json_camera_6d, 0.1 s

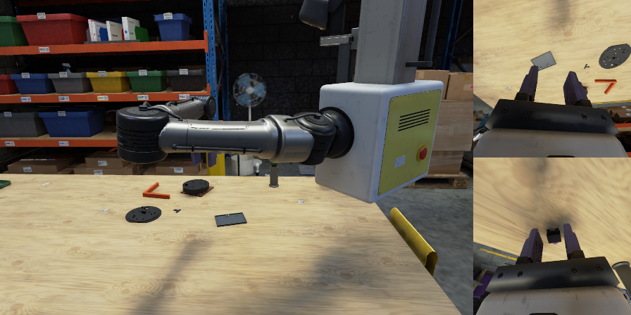R 437 108 1419, 3 95 30, -78 21 -59, 38. L -104 11 958, 3 95 30, -91 -10 39, 46. Base. Camera 583, -3 -95 -31
{"right": {"position": [0.437, 0.108, 1.419], "rotation": [0.621, 0.218, -0.753, -0.783, 0.211, -0.586], "gripper": 0.038}, "left": {"position": [-0.104, 0.011, 0.958], "rotation": [-0.404, 0.287, -0.869, -0.914, -0.100, 0.392], "gripper": 0.046}, "base": [0.000, 0.000, 0.000]}

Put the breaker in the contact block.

{"right": {"position": [0.436, 0.119, 1.423], "rotation": [0.621, 0.219, -0.753, -0.783, 0.210, -0.585], "gripper": 0.038}, "left": {"position": [-0.103, 0.011, 0.958], "rotation": [-0.404, 0.287, -0.869, -0.914, -0.100, 0.392], "gripper": 0.046}, "base": [0.000, 0.000, 0.000]}
